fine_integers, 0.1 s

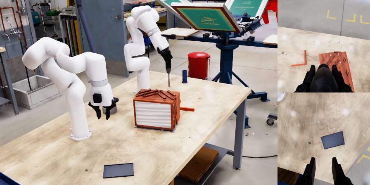R 400 -451 290, 0 0 -100, 92 40 0, 34. L 424 99 424, 50 8 -86, 16 -99 0, 34. Camera 1299 -1315 907, -57 73 -39, 80 59 -7
39995,-45084,28993,-17263,-26227,53,3432,42351,9873,42420,-29853,-2401,-8146,3435

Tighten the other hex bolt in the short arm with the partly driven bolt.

39993,-45086,28998,-17263,-26227,54,3432,42306,9917,42220,-29653,-3167,-8093,0
